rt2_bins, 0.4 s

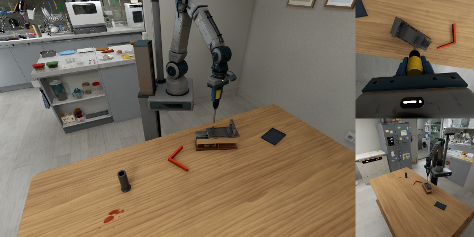R 284 -295 323, 0 0 -100, -76 -65 0, 34. Base. Camera 133 -1153 811, -5 81 -59, 100 5 -2

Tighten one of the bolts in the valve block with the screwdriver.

0 127 126 111 128 128 128 199 128 128 128
